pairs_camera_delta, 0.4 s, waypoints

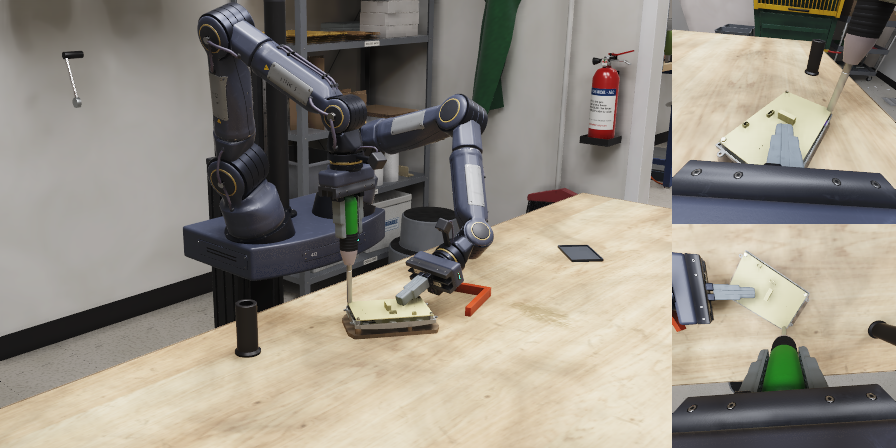R 25 10 1589, 4 97 25, -69 21 -70, 36. L 133 146 1617, -70 51 -49, -66 -21 72, 0. Base. Camera 644, 0 -96 -28

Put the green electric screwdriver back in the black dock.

R: position x=+23 y=-26 z=-17 rotation rx=+0.0 ry=-0.1 rz=+0.3 grip=-7 | L: position x=+0 y=+7 z=+4 rotation rx=+1.0 ry=+0.2 rz=-0.9 grip=+2 | base forward=+0 left=+0 turn_left=+0.0
